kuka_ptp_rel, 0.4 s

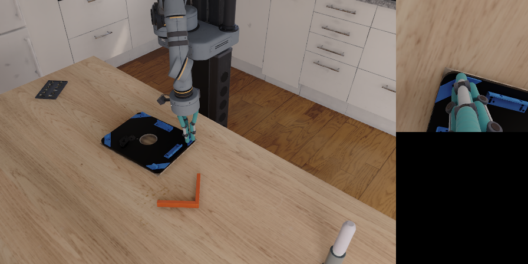R joints -20 -33 49 104 1 32 -120, 416 373 794, -6 5 -100, 39 92 2, 10. Torso joints 738. Base. Camera 1130 1072 1651, -57 -52 -64, -67 74 0

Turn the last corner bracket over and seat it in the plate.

PTP_REL {A1 -3.38, A2 0.67, A3 -0.42, A4 0.98, A5 -10.07, A6 -0.66, A7 11.96}
GRIP(7.3)
